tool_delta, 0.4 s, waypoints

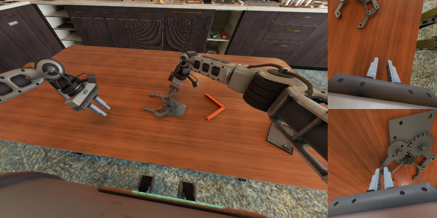R 42 427 456, -29 95 10, -32 0 -95, 10. L -255 375 284, 42 90 -6, -14 0 -99, 24. Base. Head 8 52. Camera 1238, 0 79 61, 100 0 0

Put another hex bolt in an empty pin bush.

R502500506500500500490 B500500500 E500500
